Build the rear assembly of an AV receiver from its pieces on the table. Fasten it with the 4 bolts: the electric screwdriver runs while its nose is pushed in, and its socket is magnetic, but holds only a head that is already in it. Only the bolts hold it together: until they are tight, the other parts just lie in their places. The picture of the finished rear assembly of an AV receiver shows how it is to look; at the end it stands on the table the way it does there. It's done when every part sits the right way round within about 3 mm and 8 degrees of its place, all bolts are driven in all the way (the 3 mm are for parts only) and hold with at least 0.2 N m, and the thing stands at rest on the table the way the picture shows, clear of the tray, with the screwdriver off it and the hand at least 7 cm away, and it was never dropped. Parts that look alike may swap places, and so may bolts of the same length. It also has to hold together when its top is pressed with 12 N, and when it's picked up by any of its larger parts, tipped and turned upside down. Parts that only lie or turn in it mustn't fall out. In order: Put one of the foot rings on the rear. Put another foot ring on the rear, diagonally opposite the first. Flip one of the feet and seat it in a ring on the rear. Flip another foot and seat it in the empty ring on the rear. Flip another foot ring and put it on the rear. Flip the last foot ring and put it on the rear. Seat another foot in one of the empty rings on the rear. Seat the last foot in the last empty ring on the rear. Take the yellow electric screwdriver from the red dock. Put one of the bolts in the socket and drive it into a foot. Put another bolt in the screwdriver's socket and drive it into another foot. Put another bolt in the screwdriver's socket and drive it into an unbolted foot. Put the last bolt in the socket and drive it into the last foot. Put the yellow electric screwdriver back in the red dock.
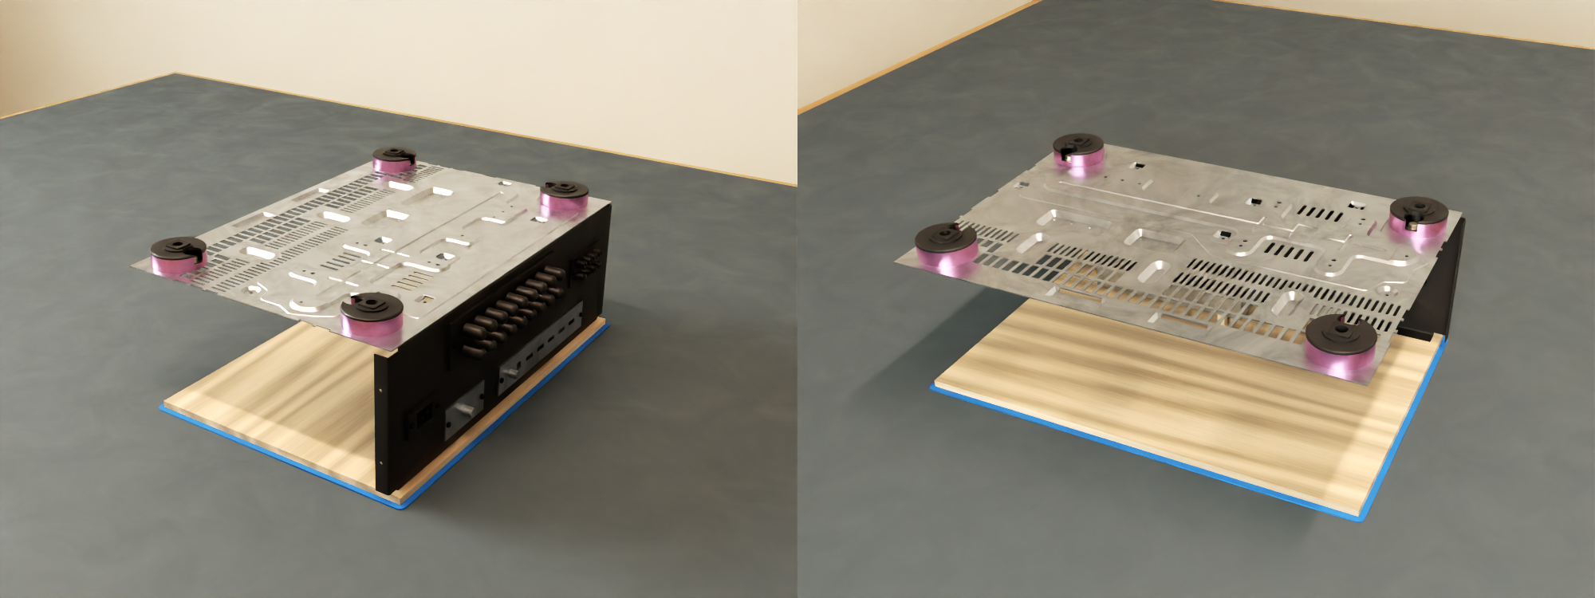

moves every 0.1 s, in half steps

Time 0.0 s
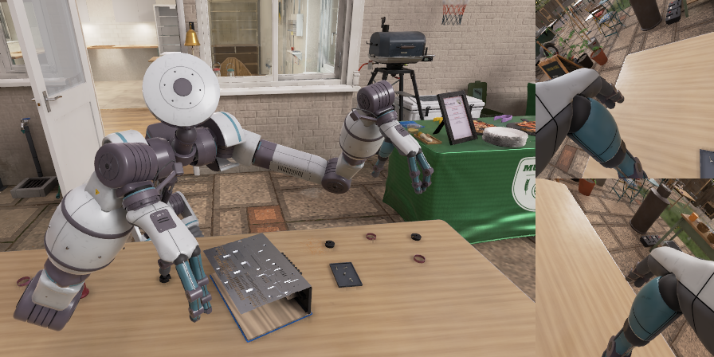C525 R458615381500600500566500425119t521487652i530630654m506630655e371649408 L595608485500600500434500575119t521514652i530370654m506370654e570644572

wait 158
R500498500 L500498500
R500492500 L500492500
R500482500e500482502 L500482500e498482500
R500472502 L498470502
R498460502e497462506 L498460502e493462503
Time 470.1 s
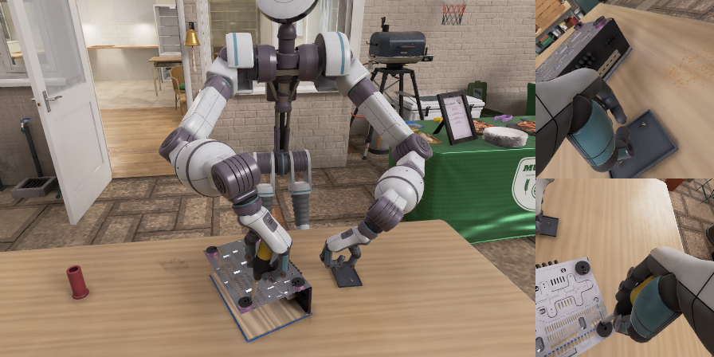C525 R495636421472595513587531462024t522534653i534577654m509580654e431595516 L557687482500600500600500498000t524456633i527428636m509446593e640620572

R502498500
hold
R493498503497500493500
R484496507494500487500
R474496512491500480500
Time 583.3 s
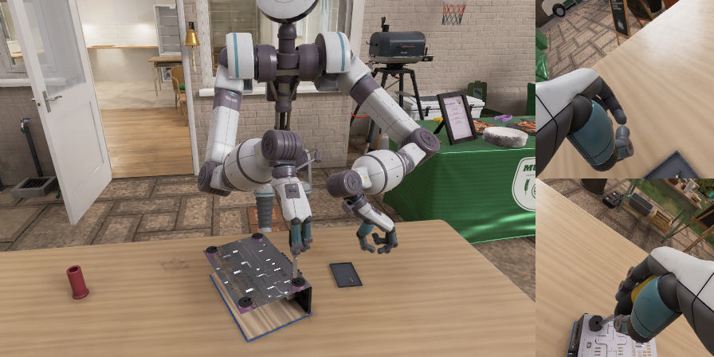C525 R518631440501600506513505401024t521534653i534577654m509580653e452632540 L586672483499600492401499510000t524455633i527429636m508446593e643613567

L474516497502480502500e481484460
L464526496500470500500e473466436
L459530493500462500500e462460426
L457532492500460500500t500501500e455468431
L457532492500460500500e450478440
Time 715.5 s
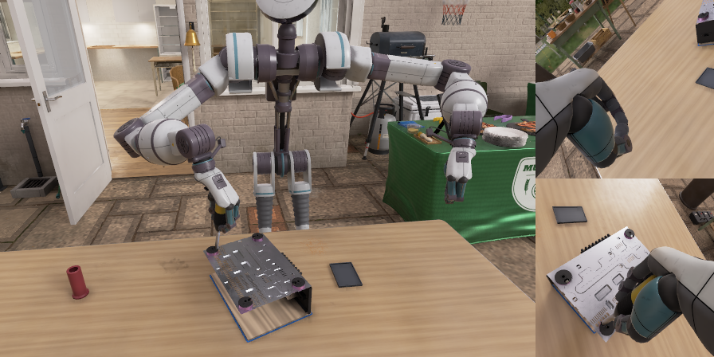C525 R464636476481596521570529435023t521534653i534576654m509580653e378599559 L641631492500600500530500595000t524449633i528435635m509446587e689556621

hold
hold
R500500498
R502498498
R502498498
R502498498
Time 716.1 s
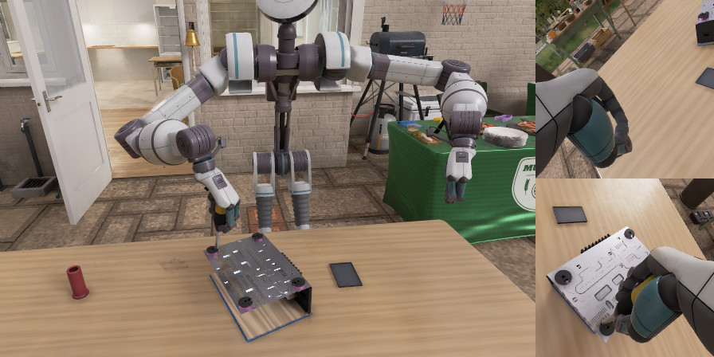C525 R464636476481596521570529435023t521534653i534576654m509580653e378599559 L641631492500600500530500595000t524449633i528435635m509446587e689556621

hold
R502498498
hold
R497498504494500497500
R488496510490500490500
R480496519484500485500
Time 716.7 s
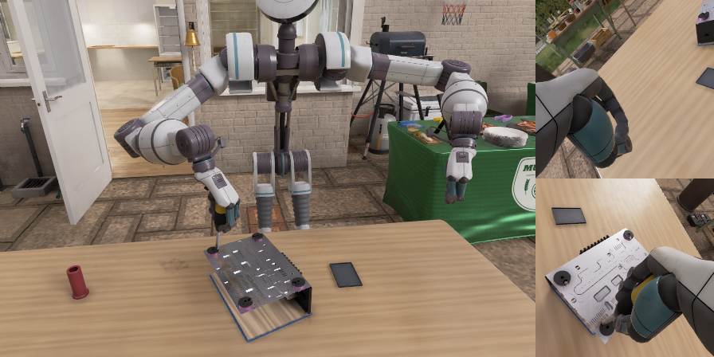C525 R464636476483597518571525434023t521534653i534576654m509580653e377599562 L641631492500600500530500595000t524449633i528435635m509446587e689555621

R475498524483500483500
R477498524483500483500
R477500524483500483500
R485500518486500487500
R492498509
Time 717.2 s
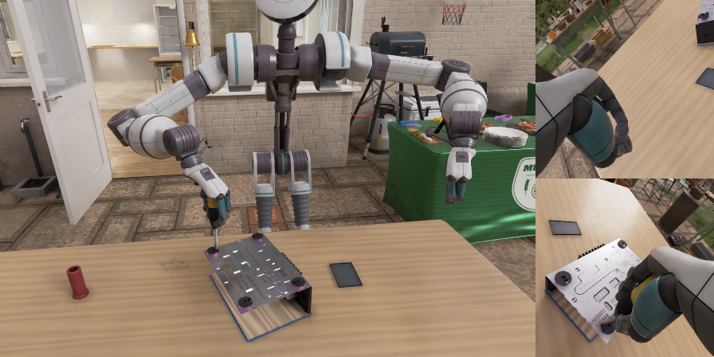C525 R459636480496600505573507432023t521534653i534576654m509580653e365593578 L641631492500600499530500595000t524449633i528435635m509446587e689555621

hold
R500500498
hold
hold
hold
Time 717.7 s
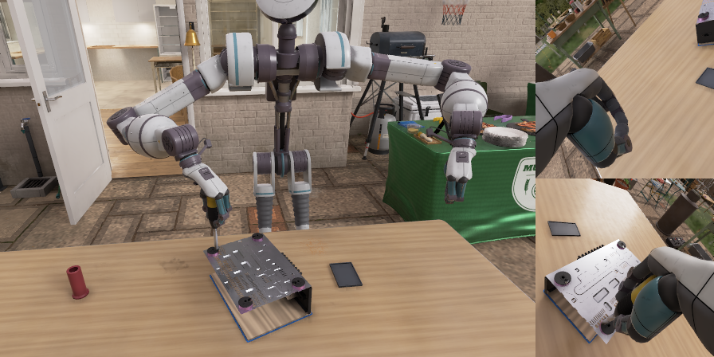C525 R459636481497600504573505432023t521534653i534576654m509580653e365593578 L641631492500600500530500595000t524449633i528435635m509446587e689556621

hold
hold
hold
hold
hold
Rt503532488
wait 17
Ri498490497m499482492
hold
hold
R500498500
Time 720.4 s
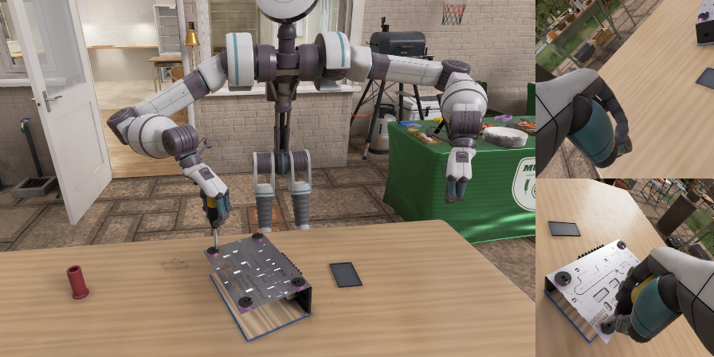C525 R459636481497600504573505432023t521535652i534577654m508580653e365593578 L641631492500600500530500595000t524449633i528435635m509446587e689556621

hold
hold
hold
hold
Ri498489497
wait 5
R498500502
hold
R497498504
R498500502
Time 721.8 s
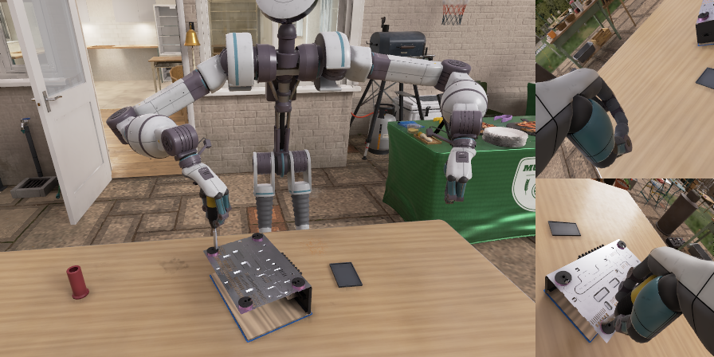C525 R458636481497600504573505432023t521534652i534577654m508580653e364592579 L641631492500600500530500595000t524449633i528435635m509446587e689556621

R496500501
hold
R498500502
R500498502
R501500504
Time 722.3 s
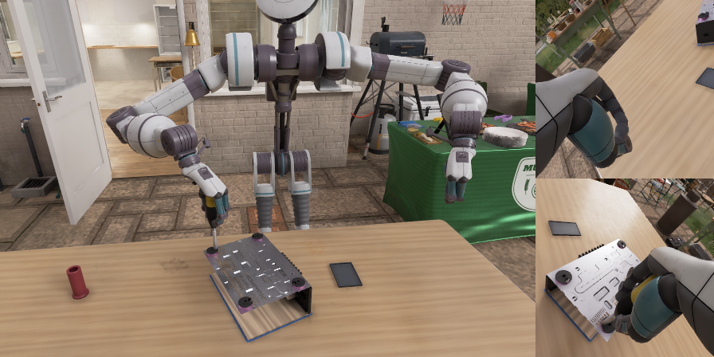C525 R458636481497600504573505432023t521534652i534576654m508580653e364592579 L641631492500600500530500595000t524449633i528435635m509446587e689556621

R504500503
R504500501
R503500496
R499500494m500483493
hold
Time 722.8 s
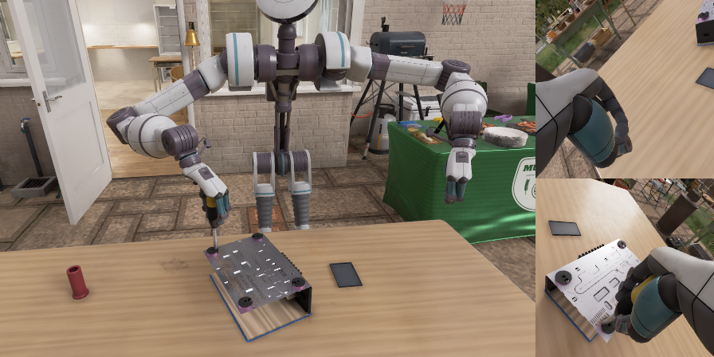C525 R458636481497600504573505432023t521534652i534576654m508580653e364592579 L641631492500600500530500595000t524449633i528435635m509446587e689556621

R500496498
R504498501
R504498503
R503498505
R500498502
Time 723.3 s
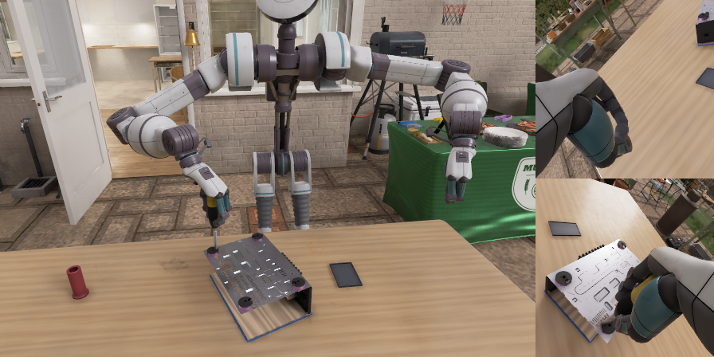C525 R459636481497600504573505432023t521534652i534576654m508580653e364593579 L641631492500600500530500595000t524449633i528435635m509446587e689555621

R498498500
R496500499t502532488
hold
hold
hold
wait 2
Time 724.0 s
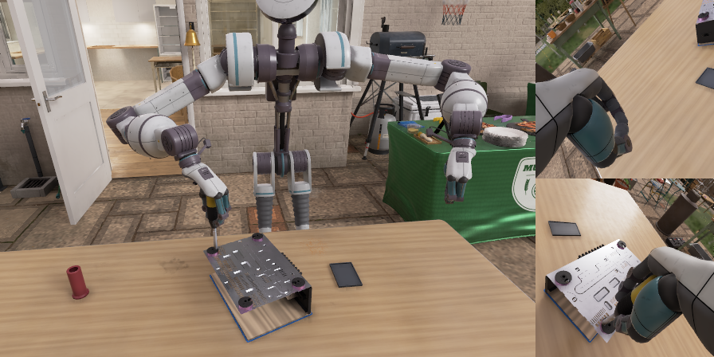C525 R458636481497600504573505432023t521534652i534576654m508580653e364592579 L641631492500600500530500595000t524449633i528435635m509446587e689556621

Ri497489496e494488499
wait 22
Rt502532489
hold
hold
hold
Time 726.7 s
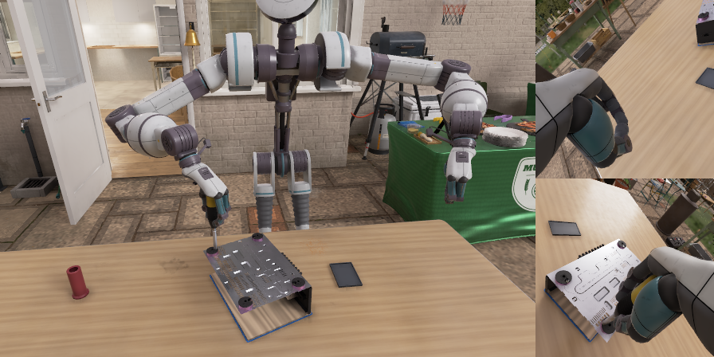C525 R458636481497600504573505432023t521534653i534577654m508580653e364591579 L641631492500600500530500595000t524449633i528435635m509446587e689555621

R500498502
R502498502
hold
R502500502
R499498504
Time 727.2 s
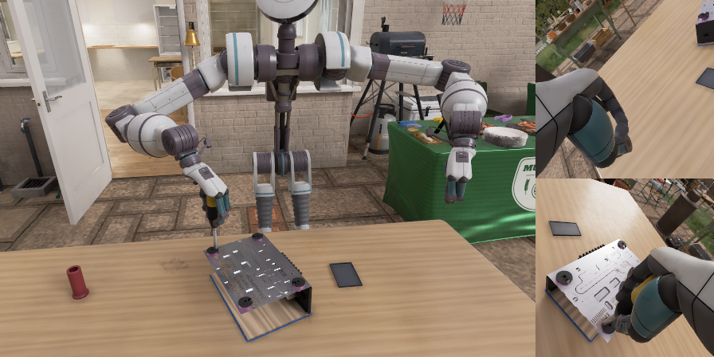C525 R459636482497600504573505432023t521534653i534577654m508580653e363591579 L641631492500600500530500595000t524449633i528435635m509446587e689555621

Rt502532488
R498500502
R496504497
R497502495
R499500496
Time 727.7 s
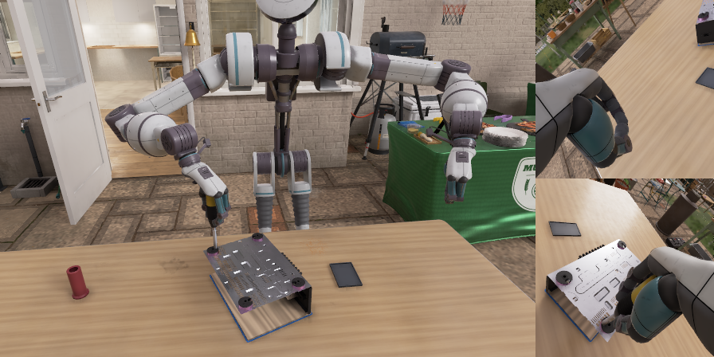C525 R458636482497600504573505432023t521534652i534576654m508580653e363590579 L641631492500600500530500595000t524449633i528435635m509446587e689556621

R502500498
R504500501
R506498501
hold
R501498496
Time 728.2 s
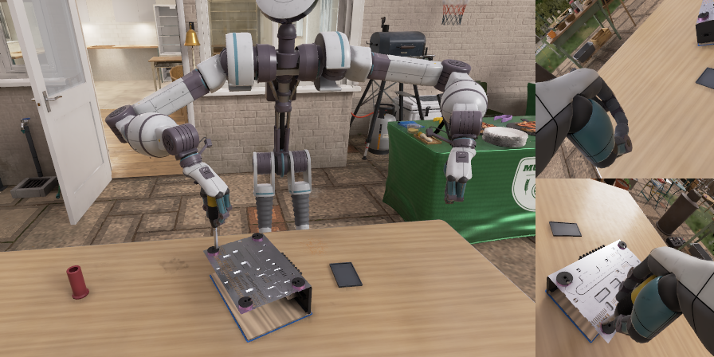C525 R459636482497600504573505432023t520534652i534577654m508580653e364591578 L641631492500600500530500595000t524449633i528435635m509446587e689556621

R497496495
R496498497
hold
R499498504
R499498504
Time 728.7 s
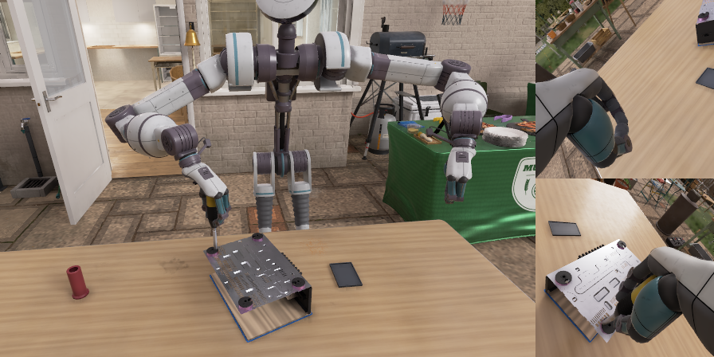C525 R458636481497600504573505432023t520534652i534577654m508580653e364591579 L641631492500600500530500595000t524449633i528435635m509446587e689555621

hold
Rt501532489
hold
hold
hold
hold
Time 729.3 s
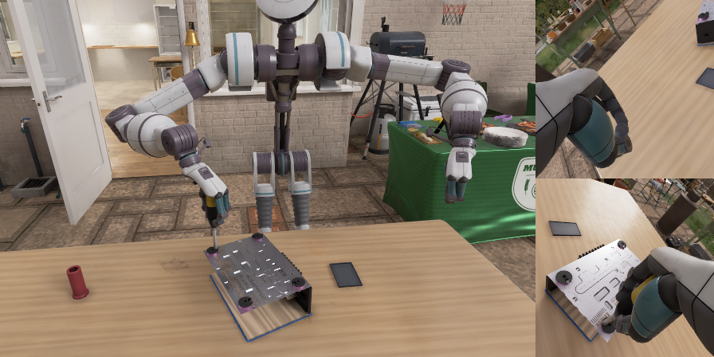C525 R458636481497600504573505432023t520534652i534576654m508580653e363591579 L641631492500600500530500595000t524449633i528435635m509446587e689555621

hold
Rt502532488
hold
hold
hold
hold
hold
hold
hold
hold
hold
hold
Rt503532489
R500500500
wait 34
R502498500
R502498498
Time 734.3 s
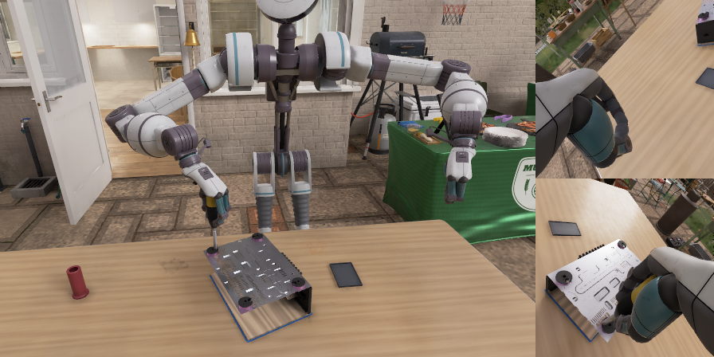C525 R458636481497600504573505432023t520534653i534576654m508580653e363591579 L641631492500600500530500595000t524449633i528435635m509446587e689555621

hold
R503500496
hold
R501498496
hold
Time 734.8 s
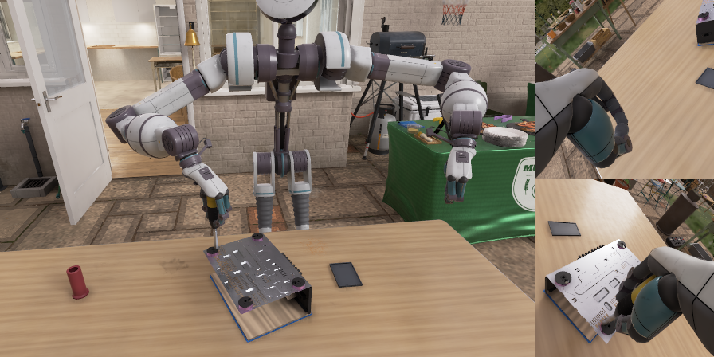C525 R459636481497600504573505432023t520534653i534576654m508580653e364591578 L641631492500600500530500595000t524449633i528435635m509446587e689555621

R502500498
R504500503
R503498505
hold
R498500502
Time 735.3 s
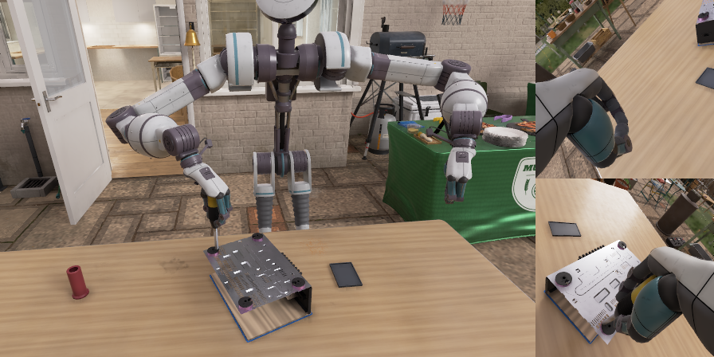C525 R459636481497600504573505432023t520534653i534576654m508580653e364592578 L641631492500600500530500595000t524449633i528435635m509446587e689556621

R494500499
R494498499
R496498499
R498498502
R501498504
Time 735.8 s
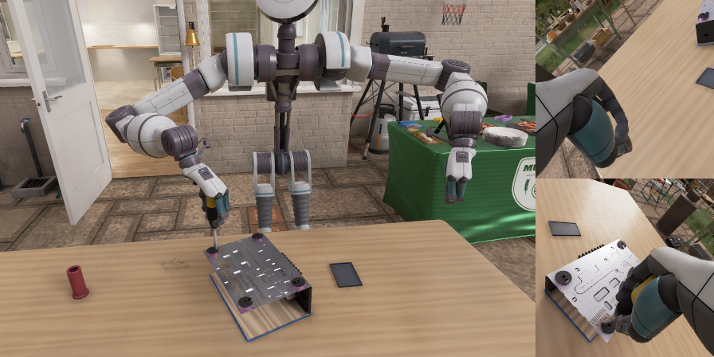C525 R458636481497600504573505432023t520534653i534576654m508580653e364591579 L641631492500600500530500595000t524449633i528435635m509446587e689555621

R503500505
R504500501
hold
R500498498
hold
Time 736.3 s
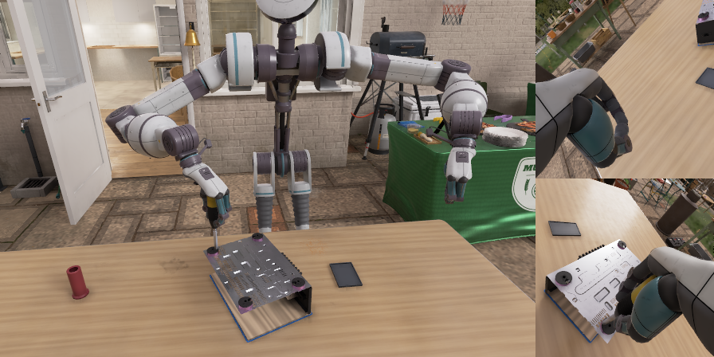C525 R459636481497600503573505432023t520534653i534576654m508580653e364591579 L641631492500600500530500595000t524449633i528435635m509446587e689555621

R500500498
hold
hold
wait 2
Re494490499
hold
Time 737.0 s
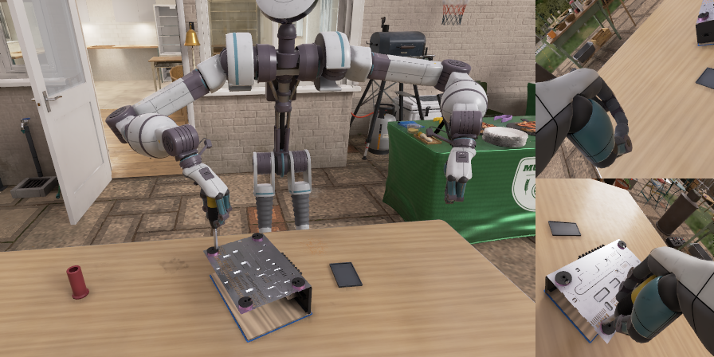C525 R459636481497600504573505432023t520534653i534576654m508580653e364591578 L641631492500600500530500595000t524449633i528435635m509446587e689556621

hold
hold
hold
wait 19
R500496500t504532489
R500492500
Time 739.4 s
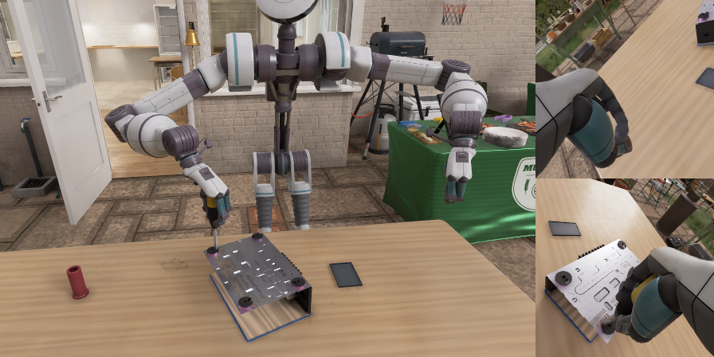C525 R459636481497600504573505432023t520534653i534576654m508580653e363590578 L641631492500600500530500595000t524449633i528435635m509446587e690556621

R500490500
Rt503532488
R498496500
R496498501
R495498503
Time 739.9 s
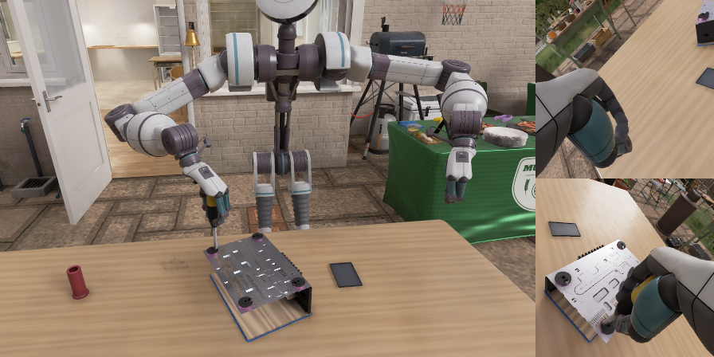C525 R459635481497600504573505432023t521534653i534577654m508580653e363589578 L641631492500600500530500595000t524449633i528435635m509446587e690556621

R495498505
R497498506
R497498506
R501498506
R501496506
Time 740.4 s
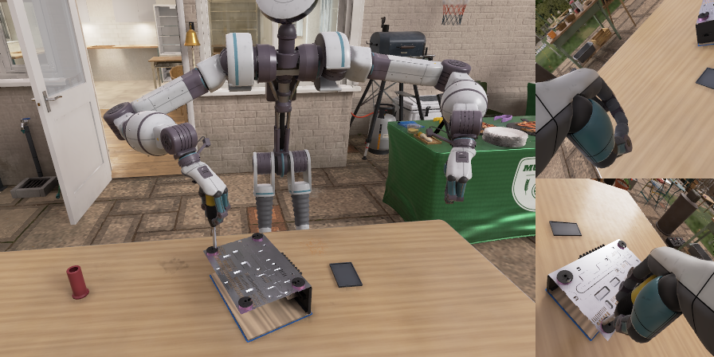C525 R458635482497600504573505432023t521534652i534577654m508580653e362588579 L641631492500600500530500595000t524449633i528435635m509446587e690556621

R503496505
R505496505
R508498503
R508498501
R507498497
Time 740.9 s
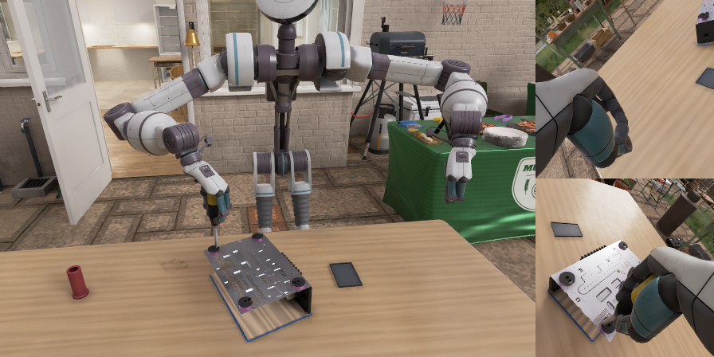C525 R459635483497600504573505432023t521534652i534577654m508580653e362589579 L641631492500600500530500595000t524449633i528435635m509446587e690556621

R505498495
R503498494
R503498494t502532489
R501498494
R497498493
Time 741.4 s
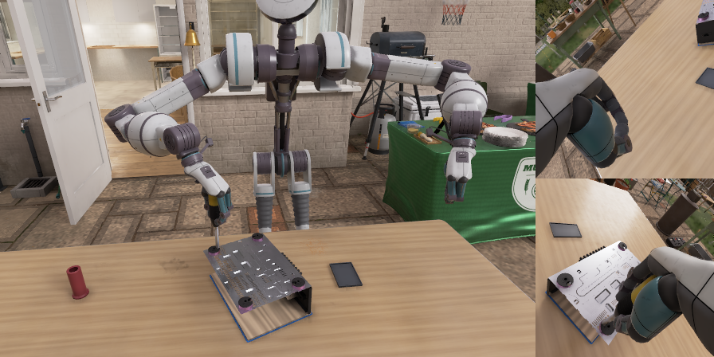C525 R460635482497600504573505432023t521534653i534577654m508580653e363590578 L641631492500600500530500595000t524449633i528435635m509446587e690556621

R495498495
R494498497
R496498499
hold
hold
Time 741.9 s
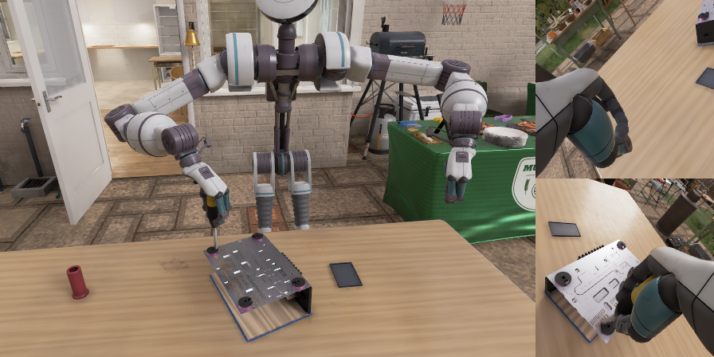C525 R459635481497600504573505432023t521534653i534577654m508580653e363590578 L641631492500600500530500595000t524449633i528435635m509446587e690556621

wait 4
R500496500
hold
R500498500
R500500500
hold
hold
hold
R500500502
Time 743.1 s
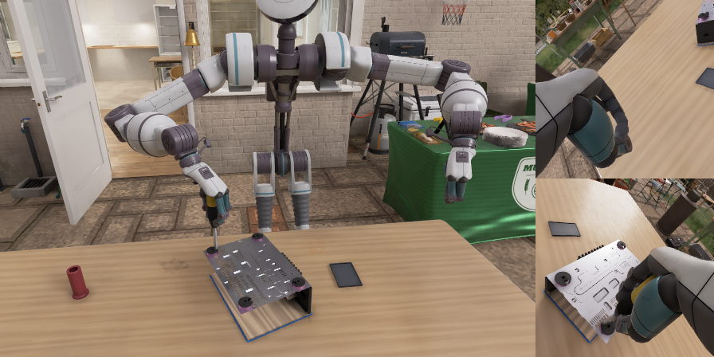C525 R459636481497600504573505432023t521534653i534577654m508580653e363590578 L641631492500600500530500595000t524449633i528435635m509446587e690556621

hold
hold
R502498500
hold
R504498501
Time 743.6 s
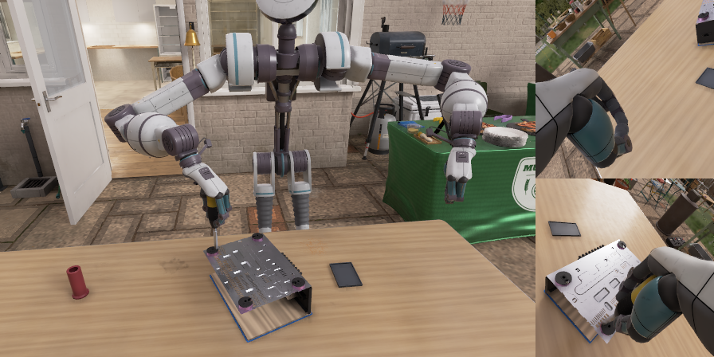C525 R459636481497600504573505432023t521534653i534577654m508580653e363590578 L641631492500600500530500595000t524449633i528435635m509446587e690556621

R504498501
R502500498
R499500496
R496498497
R496498499
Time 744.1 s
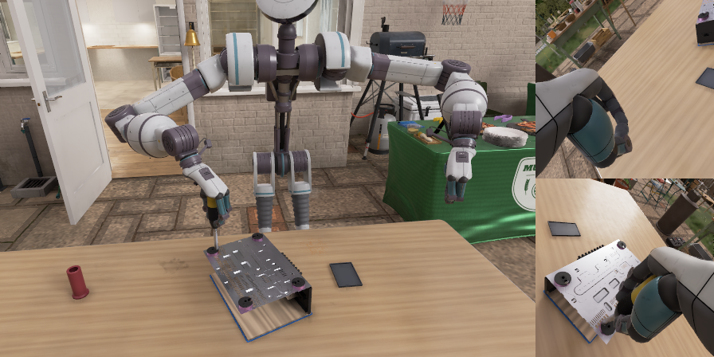C525 R459636481497600504573505432023t521534653i534577654m508580653e364590578 L641631492500600500530500595000t524449633i528435635m509446587e690556621

R498500502
R499500504
R501498506
hold
R500500502
